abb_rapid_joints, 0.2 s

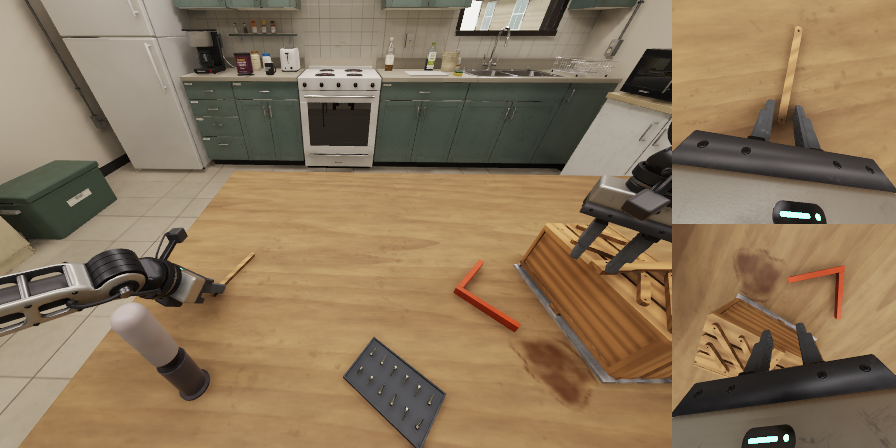R joints 71 75 -57 100 -93 105 -113, 408 -412 199, 0 0 -100, 69 72 0, 34. L joints 53 72 -78 110 -124 39 25, 469 292 24, 52 -23 -82, -40 -92 0, 26. Torso joints 361. Base. Camera 126 2 486, 78 2 -62, 2 -100 0
T_ROB_R: MoveAbsJ [70.5,74.5,-56.6,99.7,-92.6,105.1,-113.0], vmax, fine, tool0;
T_ROB_R: g_MoveTo 33.8;
T_ROB_L: MoveAbsJ [52.7,72.2,-78.0,110.1,-123.6,38.9,24.9], vmax, fine, tool0;
T_ROB_L: g_MoveTo 26.5;
Set_torso [360.8];
Set_base [0.0,0.0,0.0];

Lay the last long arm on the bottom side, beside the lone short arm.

T_ROB_L: MoveAbsJ [52.0,71.7,-78.2,109.4,-124.3,38.1,25.1], vmax, fine, tool0;
Set_base [-0.1,0.0,0.0];
